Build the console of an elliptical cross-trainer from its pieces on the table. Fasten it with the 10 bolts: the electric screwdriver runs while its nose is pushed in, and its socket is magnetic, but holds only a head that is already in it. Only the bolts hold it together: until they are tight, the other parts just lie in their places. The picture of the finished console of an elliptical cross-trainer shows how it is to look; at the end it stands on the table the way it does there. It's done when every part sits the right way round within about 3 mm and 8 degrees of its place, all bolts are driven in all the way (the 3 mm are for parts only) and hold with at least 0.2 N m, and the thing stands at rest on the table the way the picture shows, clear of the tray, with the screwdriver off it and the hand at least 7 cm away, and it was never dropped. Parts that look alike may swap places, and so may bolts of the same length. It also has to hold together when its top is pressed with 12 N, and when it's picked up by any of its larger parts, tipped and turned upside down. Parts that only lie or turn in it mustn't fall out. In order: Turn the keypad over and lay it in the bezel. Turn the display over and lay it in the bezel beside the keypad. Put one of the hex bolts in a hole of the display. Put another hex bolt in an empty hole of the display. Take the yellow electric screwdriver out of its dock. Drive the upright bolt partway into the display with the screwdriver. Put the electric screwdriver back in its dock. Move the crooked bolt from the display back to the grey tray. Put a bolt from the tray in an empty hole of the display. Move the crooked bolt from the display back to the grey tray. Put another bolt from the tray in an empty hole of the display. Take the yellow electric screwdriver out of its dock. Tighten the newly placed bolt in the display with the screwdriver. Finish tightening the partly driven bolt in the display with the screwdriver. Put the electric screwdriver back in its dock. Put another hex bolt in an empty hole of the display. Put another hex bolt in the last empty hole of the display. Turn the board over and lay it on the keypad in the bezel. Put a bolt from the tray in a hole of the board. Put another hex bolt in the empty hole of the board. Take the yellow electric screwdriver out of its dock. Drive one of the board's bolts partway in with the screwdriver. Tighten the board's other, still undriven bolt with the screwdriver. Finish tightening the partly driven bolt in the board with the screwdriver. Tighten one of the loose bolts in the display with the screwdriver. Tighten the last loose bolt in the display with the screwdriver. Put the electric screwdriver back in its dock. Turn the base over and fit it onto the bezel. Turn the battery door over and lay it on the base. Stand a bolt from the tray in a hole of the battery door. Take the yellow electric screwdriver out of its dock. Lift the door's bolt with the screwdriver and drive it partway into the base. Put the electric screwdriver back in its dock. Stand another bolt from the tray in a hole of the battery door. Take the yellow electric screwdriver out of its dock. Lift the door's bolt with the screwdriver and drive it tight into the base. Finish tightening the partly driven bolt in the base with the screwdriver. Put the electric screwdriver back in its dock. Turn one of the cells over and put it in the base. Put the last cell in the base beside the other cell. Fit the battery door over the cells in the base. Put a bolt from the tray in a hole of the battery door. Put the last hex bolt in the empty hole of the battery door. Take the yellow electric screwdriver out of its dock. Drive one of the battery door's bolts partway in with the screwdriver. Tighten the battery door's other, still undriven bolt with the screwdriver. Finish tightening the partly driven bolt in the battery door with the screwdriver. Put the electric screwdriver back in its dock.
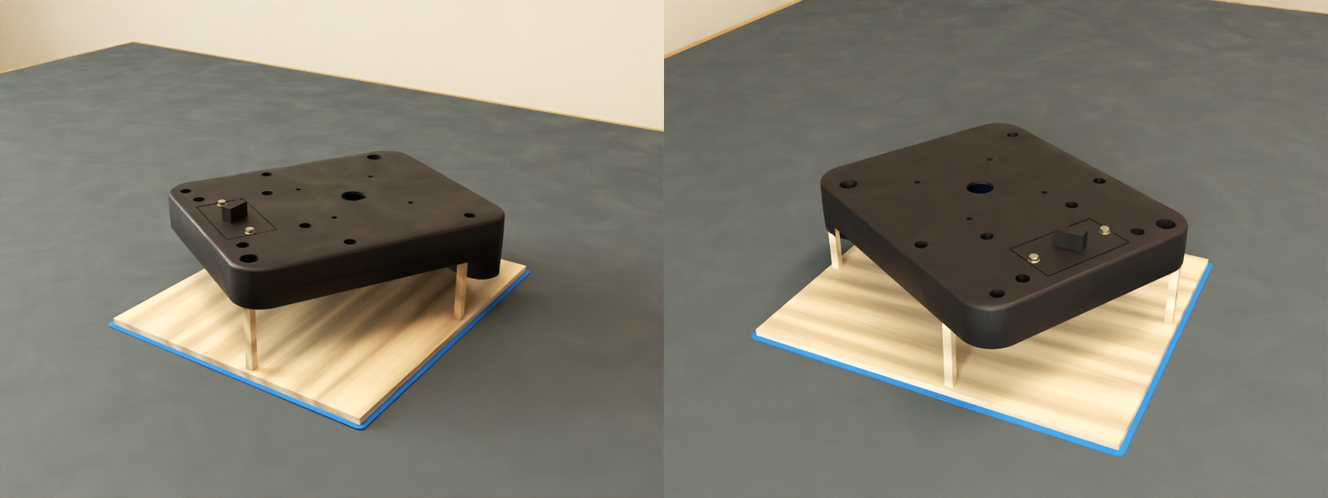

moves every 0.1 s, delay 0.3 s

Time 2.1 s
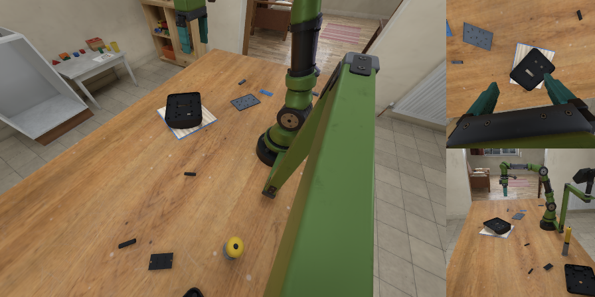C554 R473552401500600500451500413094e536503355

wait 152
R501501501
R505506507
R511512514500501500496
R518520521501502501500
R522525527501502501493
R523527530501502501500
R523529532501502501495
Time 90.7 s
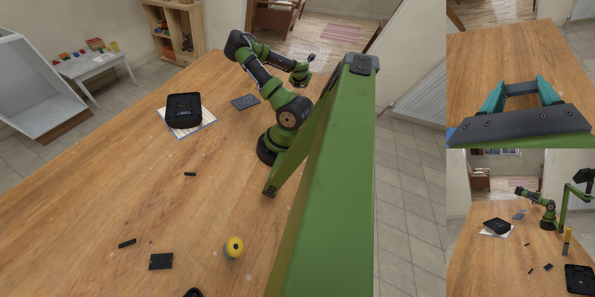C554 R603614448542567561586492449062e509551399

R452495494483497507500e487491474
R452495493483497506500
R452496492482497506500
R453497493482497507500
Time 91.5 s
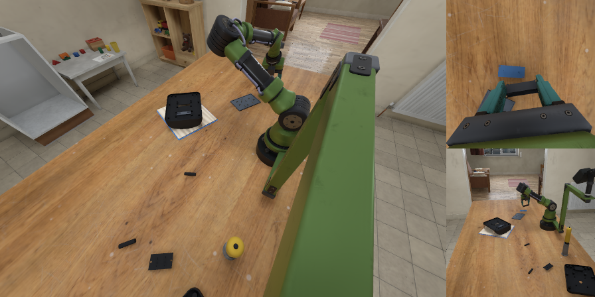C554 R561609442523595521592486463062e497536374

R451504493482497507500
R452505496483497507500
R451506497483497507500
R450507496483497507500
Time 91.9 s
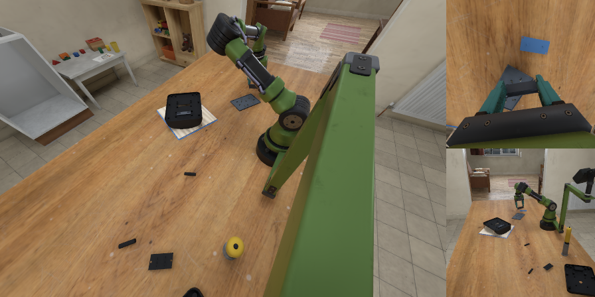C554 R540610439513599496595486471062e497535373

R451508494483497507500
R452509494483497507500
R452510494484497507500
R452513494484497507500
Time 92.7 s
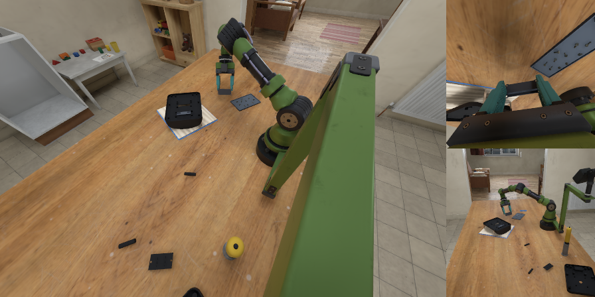C554 R497618434498586448599494486062e504541389

R486514497495500503500
R493511498
R498509499
R501506499500500500500
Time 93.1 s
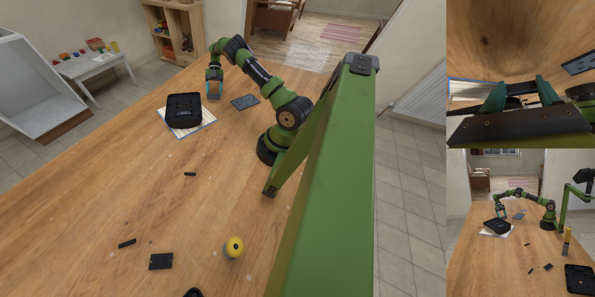C554 R484625432494575434600499490062e508554400

R501505499
hold
hold
hold
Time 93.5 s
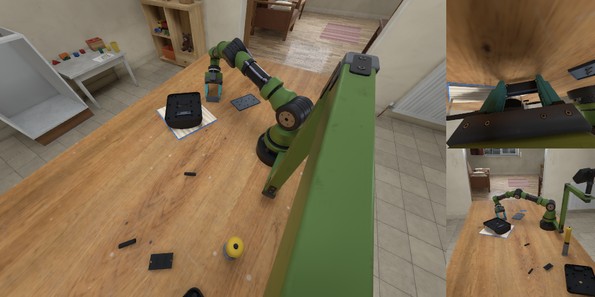C554 R483629432493574433599500490062e508558401

hold
hold
hold
hold
R500500500500500500524
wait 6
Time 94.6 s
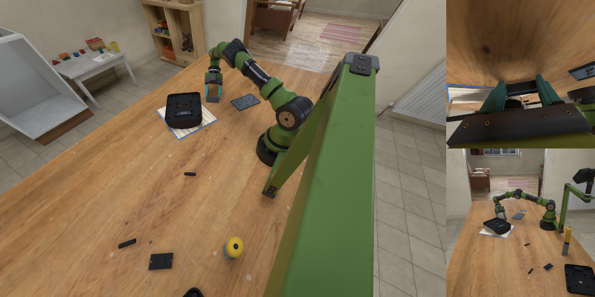C554 R483629432493574433599500490068e508558401

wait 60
R501498500
R501494500
R501487500501498500496
R501480500502495502500
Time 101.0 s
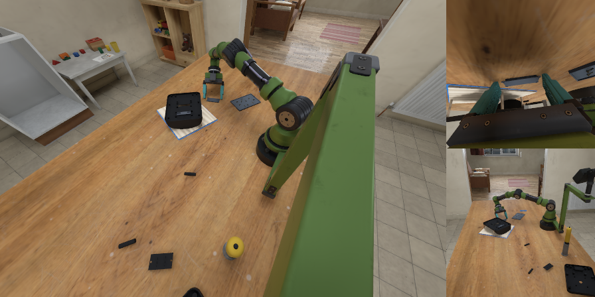C554 R483629432493574433599500490086e508558401

R501476499504491503491
R501475500506487504500
R501477500506485505494
R502481499507484505500
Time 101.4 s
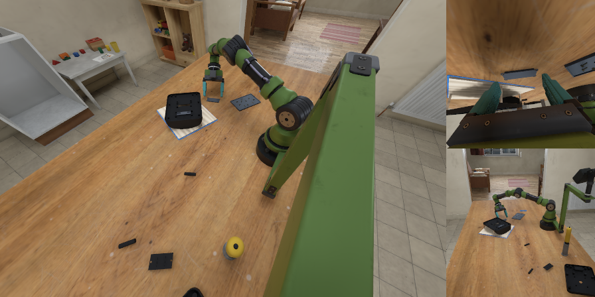C554 R483622432495576435600502495077e508552398

R501485498507484505494
R500487498507484505500
R500489499507484506495e490490482
R501492500507484506500
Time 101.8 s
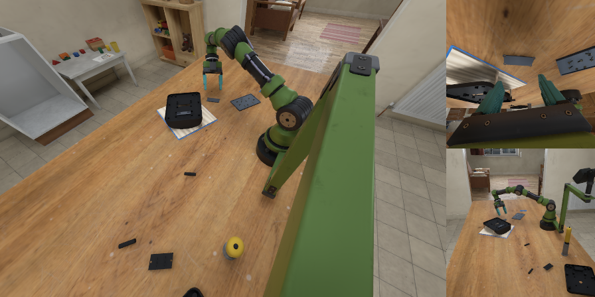C554 R484614432503581442598508516071e506546394

R501494500507484505494
R501496500507484505500
R500498500507484505494
R500501500507484505500
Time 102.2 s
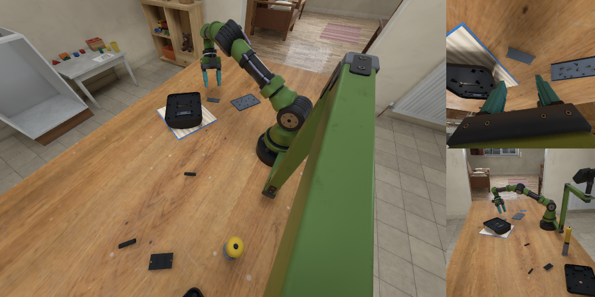C554 R484609431508588453591513540060e502541386

R500503500507484505497
R500504500507484505500
R500506500507484505500
R500508500507484506500
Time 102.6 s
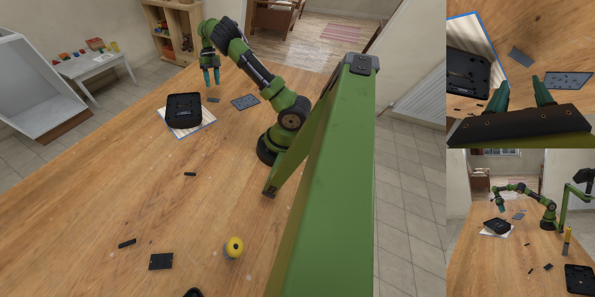C554 R484608431511593465577514562048e499538378

R499509500507484506500
R498511500507484505500
R498513501507484505503
R499517501507484505500
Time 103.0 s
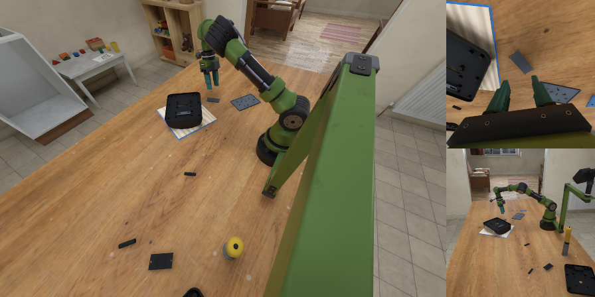C554 R484611431510597478558512580045e496536370

R500519500507485505500
R500519499506487505496
R500517499505490504500
R500513499503493502500
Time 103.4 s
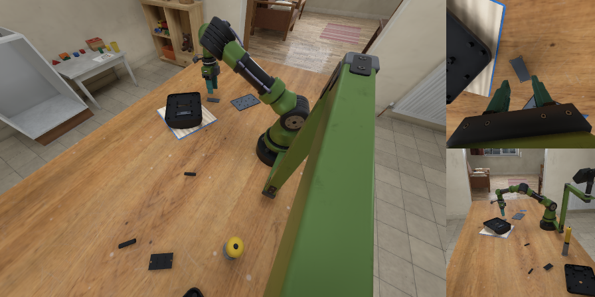C554 R484617431506599491536507593049e493535364

R499508499502495501500
R499505499501497501500
R499504500501498501500
R500502500
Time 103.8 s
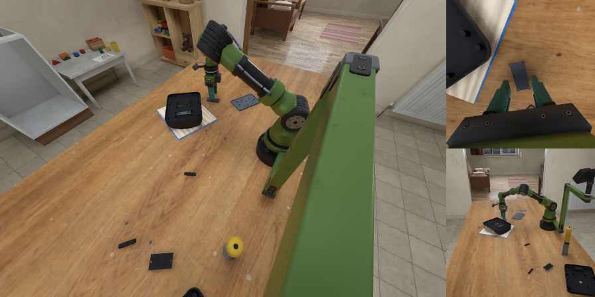C554 R484624431501600499521501598045e492536361

hold
hold
hold
hold
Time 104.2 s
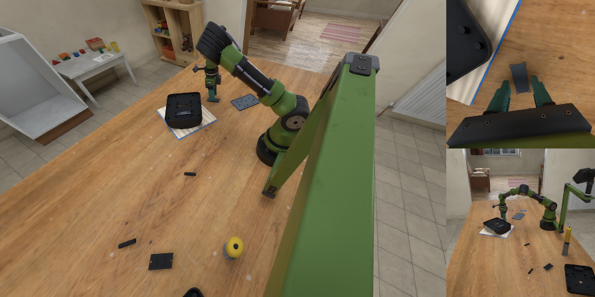C554 R483626431500600500517500598045e491536360

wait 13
R500501500
R500506500
R500511500
R500511501
R500509501
R499507500e496506500
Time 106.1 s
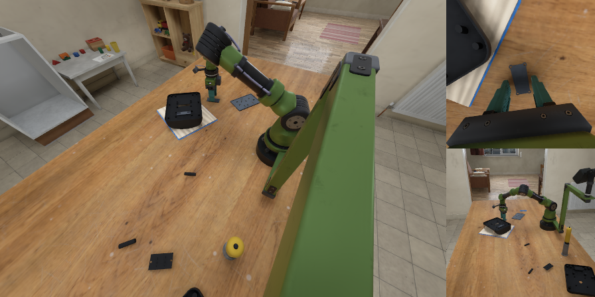C554 R483627431500600500518500598045e491537360

R499505499
hold
hold
R500500500500500500460
